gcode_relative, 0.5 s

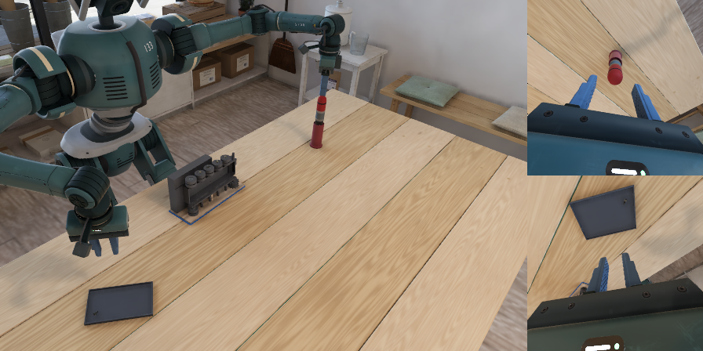R 459 -334 154, -18 11 -98, -59 -81 2, 24. L 404 543 231, 0 -1 -100, -54 84 -1, 60. Base. Camera 1121 -616 850, -51 62 -60, 75 66 4

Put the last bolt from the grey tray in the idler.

T1 G91 G1 X10.2 Y-51.6 Z-81.1 A-5.6 B-8.6 C-30.1 S24.1
